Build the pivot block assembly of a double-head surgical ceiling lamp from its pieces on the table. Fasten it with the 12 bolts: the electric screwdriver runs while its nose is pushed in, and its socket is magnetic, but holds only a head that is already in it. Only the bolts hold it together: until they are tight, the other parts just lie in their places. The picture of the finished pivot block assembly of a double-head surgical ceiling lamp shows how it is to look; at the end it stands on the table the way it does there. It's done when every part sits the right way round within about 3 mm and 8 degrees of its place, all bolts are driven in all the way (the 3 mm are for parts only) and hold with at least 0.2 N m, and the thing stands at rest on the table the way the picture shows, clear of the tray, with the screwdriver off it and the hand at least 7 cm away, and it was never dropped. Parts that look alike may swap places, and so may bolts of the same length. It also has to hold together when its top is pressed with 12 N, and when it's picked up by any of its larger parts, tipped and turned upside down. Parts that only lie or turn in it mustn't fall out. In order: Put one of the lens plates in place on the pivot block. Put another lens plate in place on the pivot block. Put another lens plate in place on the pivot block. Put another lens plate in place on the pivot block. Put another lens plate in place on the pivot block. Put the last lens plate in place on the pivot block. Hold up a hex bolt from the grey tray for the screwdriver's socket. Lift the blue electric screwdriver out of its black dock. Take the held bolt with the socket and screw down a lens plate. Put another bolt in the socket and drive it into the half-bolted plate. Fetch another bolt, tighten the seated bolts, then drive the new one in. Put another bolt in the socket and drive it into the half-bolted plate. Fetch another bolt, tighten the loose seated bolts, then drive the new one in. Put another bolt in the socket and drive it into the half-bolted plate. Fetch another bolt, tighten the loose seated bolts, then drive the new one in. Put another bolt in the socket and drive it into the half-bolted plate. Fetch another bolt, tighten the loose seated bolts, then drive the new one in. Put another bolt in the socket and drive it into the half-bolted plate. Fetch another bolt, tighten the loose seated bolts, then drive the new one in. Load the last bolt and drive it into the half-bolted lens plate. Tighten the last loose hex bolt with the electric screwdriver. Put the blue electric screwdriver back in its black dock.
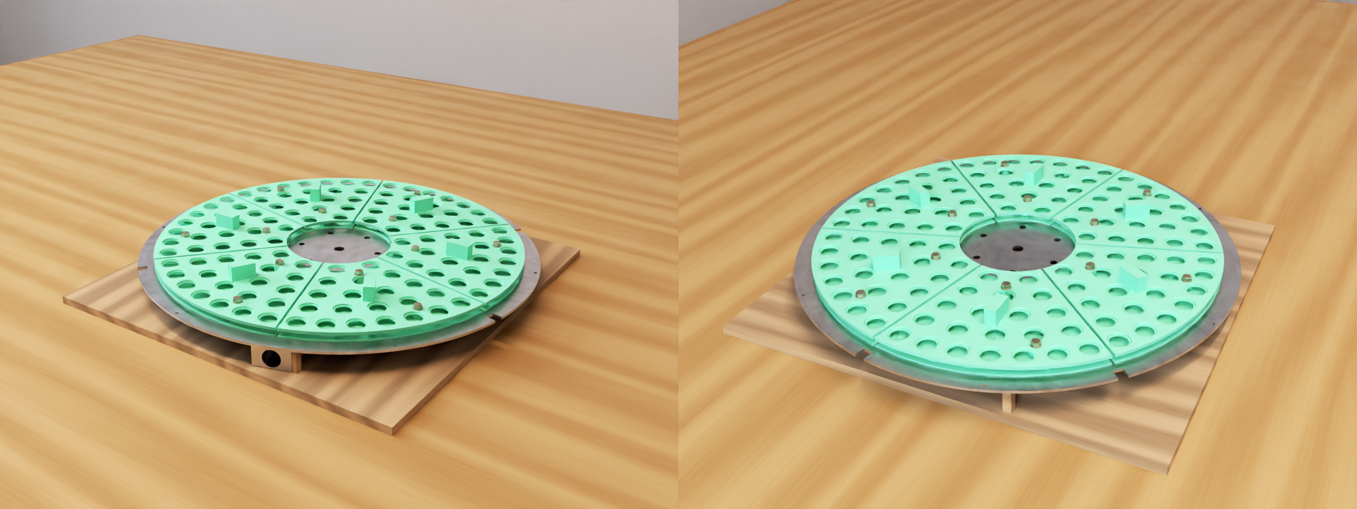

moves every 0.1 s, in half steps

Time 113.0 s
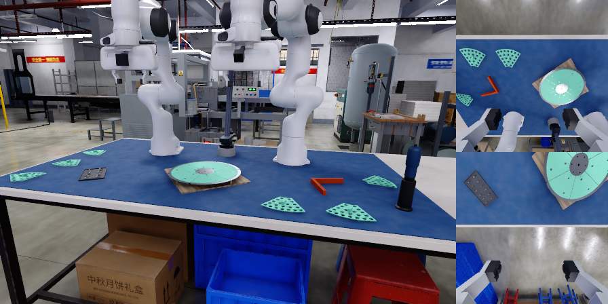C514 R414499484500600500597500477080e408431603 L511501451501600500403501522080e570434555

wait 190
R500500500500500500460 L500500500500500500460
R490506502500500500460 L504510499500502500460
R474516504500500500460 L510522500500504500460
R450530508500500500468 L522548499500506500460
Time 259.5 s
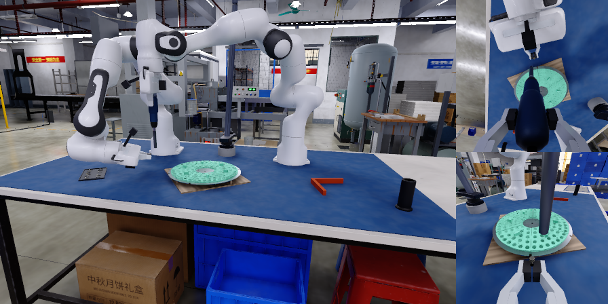C514 R422570503595517525525501403002e384462556 L426520502501600500495500600036e541456534

L473510507
L484506502
L494502501
hold
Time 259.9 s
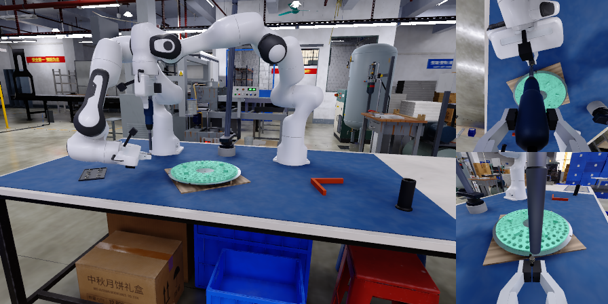C514 R422570503595517525526501403002e384462556 L422522503501600500495500600036e538458533

hold
hold
L500498500
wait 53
L500500500
L497504503
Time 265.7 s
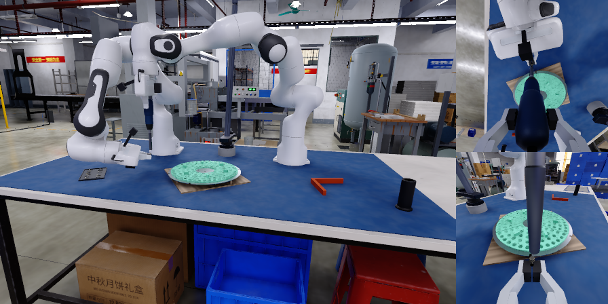C514 R422570503595517525526501403002e384462556 L422522503500600500495500600036e538458533

L497508505
L499510504
L500508500
L500506498
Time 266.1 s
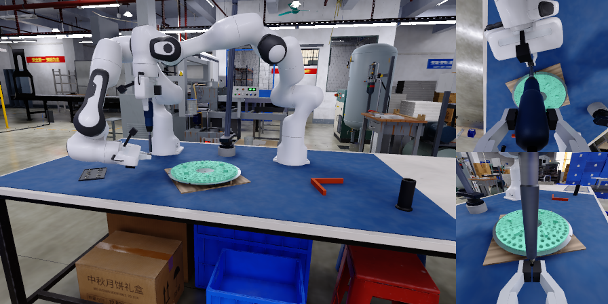C514 R422570503595517525525501403002e384462556 L421524504500600500495500600036e538459533

L500504500
L500504500
L500504500
L500504500
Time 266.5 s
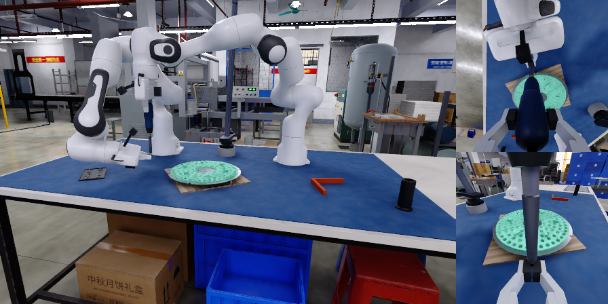C514 R422570503595517525525501403002e384462556 L421525503500600500495500600036e538459533

L500506500
L500506500
L500508500
L500508500
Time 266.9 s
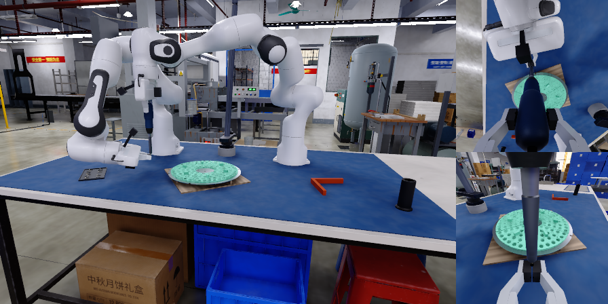C514 R422570503595517525525501403002e384462555 L421526503500600500495500600036e537459533

L500510500
hold
L500510500
hold
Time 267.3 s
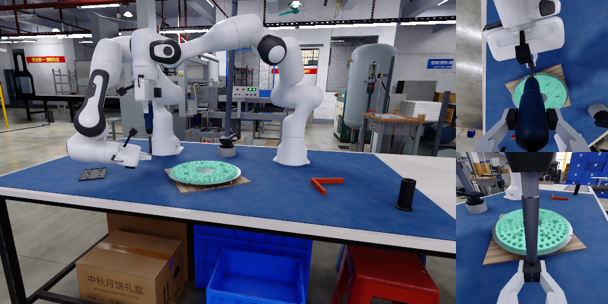C514 R422570503595517525525501403001e384462555 L421526503500600500495500600036e537459533

hold
R500496500
L500508502
L500502502500494500500
